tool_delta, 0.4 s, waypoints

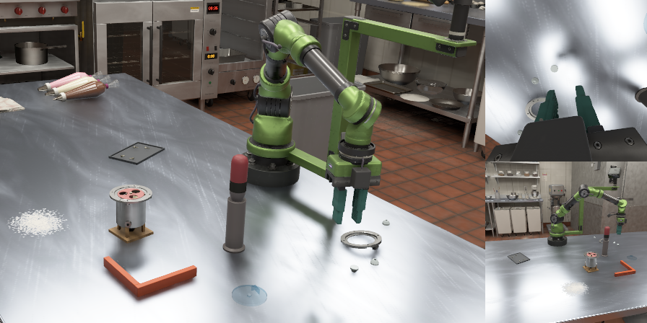R 241 536 1122, 0 100 0, -97 0 -22, 30. Camera 657, 2 36 93, 100 -6 0

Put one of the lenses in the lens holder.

R520472562500501490500
